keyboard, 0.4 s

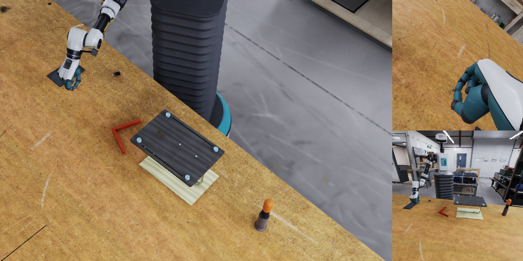R -445 1609 1352, 10 99 -10, -52 -3 -85, 0, tips 17 39 106, 19 52 108, 6 43 69, -10 41 61, -22 40 55. Base. Camera 1703, 4 81 58, 100 -5 0

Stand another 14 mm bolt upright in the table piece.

> r1 w1 B 23 39 0.0
